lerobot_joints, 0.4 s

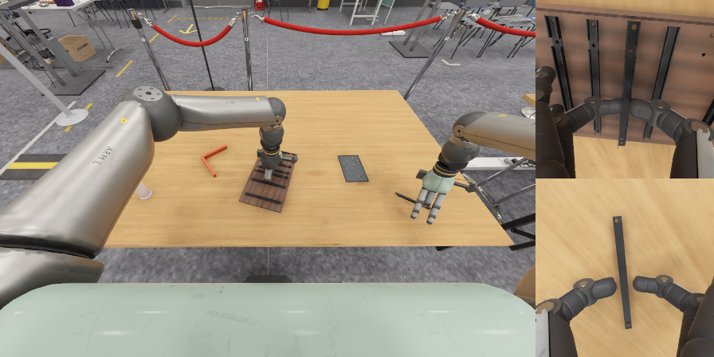R joints 103 62 -134 74 -73 10 -46, 450 -591 28, -20 -12 -97, -82 56 10, 16, tips 0 -18 129, 23 101 131, 0 16 131, -23 103 129. L joints 90 2 -110 70 -69 4 142, 577 -17 29, 5 -1 -100, -95 29 -5, 3, tips 0 12 129, 23 -79 145, 0 -9 130, -23 -78 145. Torso joints 684. Base. Head 0 55. Camera 128 -3 640, 57 0 -82, 0 -100 0
{"right_j1.pos": 102.9, "right_j2.pos": 61.9, "right_j3.pos": -134.1, "right_j4.pos": 73.7, "right_j5.pos": -72.7, "right_j6.pos": 10.2, "right_j7.pos": -46.0, "right_grip.pos": 12, "right_thumb_x.pos": 0.0, "right_thumb_y.pos": -17.5, "right_thumb_z.pos": 128.9, "right_index_x.pos": 23.0, "right_index_y.pos": 100.7, "right_index_z.pos": 130.9, "right_middle_x.pos": 0.0, "right_middle_y.pos": 15.7, "right_middle_z.pos": 130.6, "right_ring_x.pos": -23.0, "right_ring_y.pos": 102.5, "right_ring_z.pos": 129.0, "left_j1.pos": 89.9, "left_j2.pos": 2.1, "left_j3.pos": -109.9, "left_j4.pos": 69.8, "left_j5.pos": -69.3, "left_j6.pos": 4.2, "left_j7.pos": 141.9, "left_grip.pos": 3, "left_thumb_x.pos": 0.0, "left_thumb_y.pos": 12.4, "left_thumb_z.pos": 129.0, "left_index_x.pos": 23.0, "left_index_y.pos": -78.9, "left_index_z.pos": 144.9, "left_middle_x.pos": 0.0, "left_middle_y.pos": -8.7, "left_middle_z.pos": 130.2, "left_ring_x.pos": -23.0, "left_ring_y.pos": -78.3, "left_ring_z.pos": 144.8, "t1.pos": 684.3, "forward.pos": 0.0, "left.pos": 0.0, "turn_left.pos": 0.0, "pan.pos": -0.1, "tilt.pos": 54.9}

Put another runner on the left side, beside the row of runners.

{"right_j1.pos": 102.9, "right_j2.pos": 61.9, "right_j3.pos": -134.1, "right_j4.pos": 73.7, "right_j5.pos": -72.7, "right_j6.pos": 10.2, "right_j7.pos": -46.0, "right_grip.pos": 12, "right_thumb_x.pos": 0.0, "right_thumb_y.pos": -17.8, "right_thumb_z.pos": 129.0, "right_index_x.pos": 23.0, "right_index_y.pos": 103.1, "right_index_z.pos": 128.6, "right_middle_x.pos": 0.0, "right_middle_y.pos": 14.9, "right_middle_z.pos": 130.6, "right_ring_x.pos": -23.0, "right_ring_y.pos": 102.4, "right_ring_z.pos": 128.9, "left_j1.pos": 88.6, "left_j2.pos": 1.7, "left_j3.pos": -110.5, "left_j4.pos": 68.5, "left_j5.pos": -68.4, "left_j6.pos": 3.6, "left_j7.pos": 141.1, "left_grip.pos": 0, "left_thumb_x.pos": 0.0, "left_thumb_y.pos": 10.4, "left_thumb_z.pos": 128.0, "left_index_x.pos": 23.0, "left_index_y.pos": -85.3, "left_index_z.pos": 141.4, "left_middle_x.pos": 0.0, "left_middle_y.pos": -5.6, "left_middle_z.pos": 128.3, "left_ring_x.pos": -23.0, "left_ring_y.pos": -85.9, "left_ring_z.pos": 140.9, "t1.pos": 684.3, "forward.pos": 0.0, "left.pos": 0.0, "turn_left.pos": 0.0, "pan.pos": -0.1, "tilt.pos": 54.9}
